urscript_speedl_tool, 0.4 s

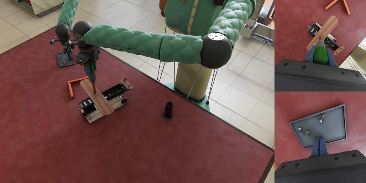R -447 1042 1241, 0 100 0, -28 0 96, 3. L -211 759 811, 0 100 -1, 48 1 87, 33. Camera 1057, 0 74 67, 100 0 0

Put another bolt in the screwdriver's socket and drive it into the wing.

speedl(in_tool([0.000, 0.000, 0.000, 0.00, 0.00, 0.00]), a=5) # right
rq_move(255) # right
speedl(in_tool([-0.005, -0.002, -0.004, 0.00, 0.00, 0.00]), a=5) # left
rq_move(208) # left
